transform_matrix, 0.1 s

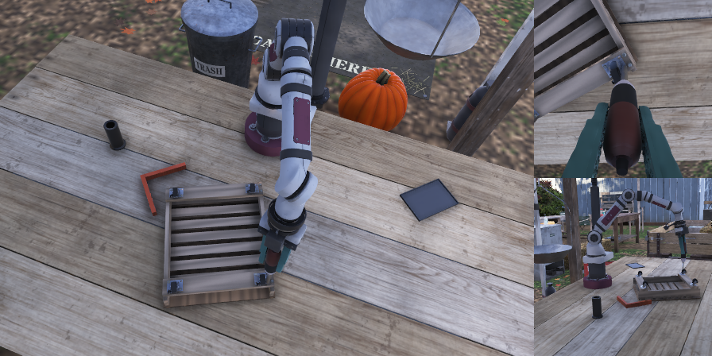R 483 154 197, 18 -3 -98, 15 99 0, 30. Camera 806 200 986, -54 -13 -83, -33 94 7
matrix: -0.971 0.154 0.183 0.483 0.151 0.988 -0.029 0.154 -0.185 -0.001 -0.983 0.197; gripper: 0.030

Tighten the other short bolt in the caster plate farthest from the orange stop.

matrix: -0.972 0.155 0.178 0.483 0.152 0.988 -0.032 0.154 -0.181 -0.004 -0.984 0.192; gripper: 0.000
